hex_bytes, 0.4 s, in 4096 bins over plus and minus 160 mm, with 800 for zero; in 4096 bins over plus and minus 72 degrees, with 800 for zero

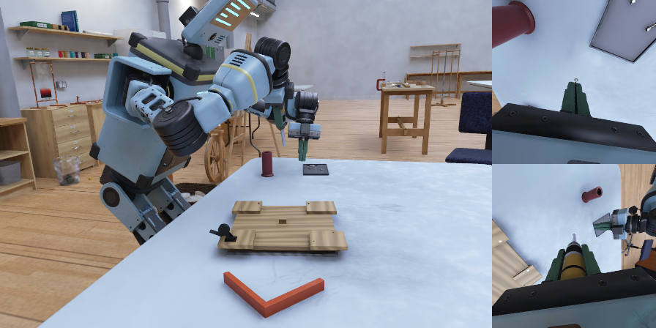R 94 134 1071, 13 85 52, 26 -53 81, 30. L 187 305 1279, -12 92 -36, 99 10 -8, 2. Base. Camera 385, -1 24 97, 100 4 0

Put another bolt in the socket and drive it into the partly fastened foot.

7F6817832800800800FED69374082687A76E3ADFFD800800800
